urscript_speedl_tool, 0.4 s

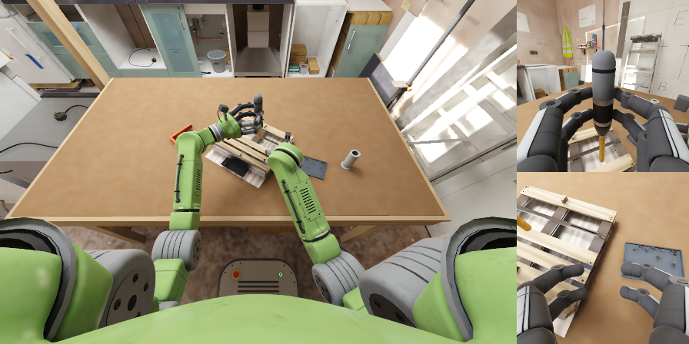R 98 584 429, 11 79 60, 98 0 -17, 46, tips 18 -31 131, 18 31 131, -18 31 131, -18 -31 130. L -3 433 516, 82 0 57, 57 0 -82, 23, tips 18 20 145, 18 -20 145, -18 -19 146, -18 20 146. Base. Head 0 58. Camera 1433, 0 85 53, 100 0 0

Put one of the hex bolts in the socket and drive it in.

speedl(in_tool([-0.017, 0.034, 0.041, -0.01, -0.24, -0.97]), a=5) # right
rq_move(180) # right
set_thumb([0.000, 0.012, 0.000]) # right
set_index([0.000, -0.013, 0.000]) # right
set_middle([0.000, -0.012, 0.001]) # right
set_ring([0.000, 0.011, 0.000]) # right
speedl(in_tool([0.000, 0.000, 0.000, 0.00, 0.00, 0.00]), a=5) # left
rq_move(237) # left
set_thumb([0.000, 0.000, 0.000]) # left
set_index([0.000, 0.000, 0.000]) # left
set_middle([0.000, 0.000, 0.000]) # left
set_ring([0.000, 0.000, 0.000]) # left
set_base([0.000, 0.000, 0.000])
set_head([0.00, 0.00])
